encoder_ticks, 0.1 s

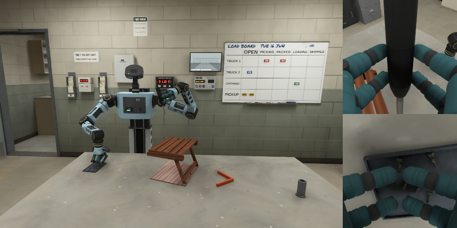R joints 45 33 -60 86 53 -88 59, 488 -168 8, -1 1 -100, 97 -26 -1, 4, tips 19 -10 109, 19 10 109, -19 10 109, -19 -10 109. L joints 7 67 36 125 108 -69 79, 443 272 479, 67 -66 -34, -71 -71 0, 23, tips 19 20 130, 19 -19 130, -19 -19 130, -19 20 130. Torso joints 690. Base. Camera 1825 425 625, -98 -6 -18, -6 100 0
2555,2420,1363,3027,2655,1043,2716,4,19,-10,109,19,10,109,-19,10,109,-19,-10,109,2126,2807,2457,3471,3281,1260,2951,23,19,20,130,19,-19,130,-19,-19,130,-19,20,130,690,0,0,2048

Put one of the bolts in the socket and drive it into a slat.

2551,2421,1363,3032,2648,1045,2734,4,19,-10,109,19,10,109,-19,10,109,-19,-10,109,2126,2807,2458,3471,3281,1260,2951,8,19,-1,122,20,17,109,-19,19,107,-18,-17,108,690,0,0,2048
